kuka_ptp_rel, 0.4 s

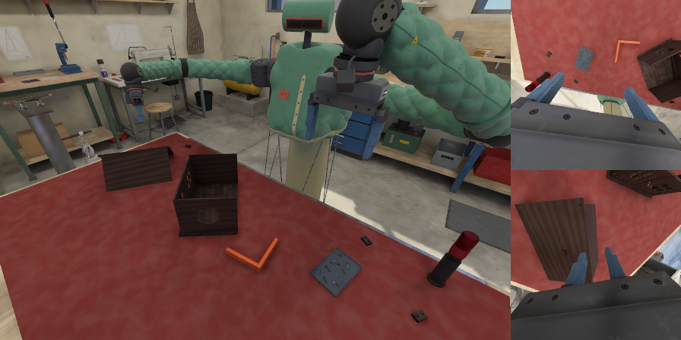R joints 80 77 -73 111 -78 73 -125, 716 -437 1026, 24 39 -89, 33 83 45, 34. L joints 99 64 -71 99 99 -115 38, 721 462 1225, 0 0 -100, 0 -100 0, 110. Torso joints 614. Base. Camera 1141 603 1434, -63 -53 -56, -65 76 1

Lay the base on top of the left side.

R: PTP_REL {A1 -5.11, A2 3.03, A3 -0.88, A4 -6.88, A5 6.05, A6 -7.77, A7 -8.68}
L: PTP_REL {A1 -0.08, A2 0.03, A3 -0.03, A4 0.04, A5 -0.04, A6 0.08, A7 -0.01}
SET_torso({t1 1.0})
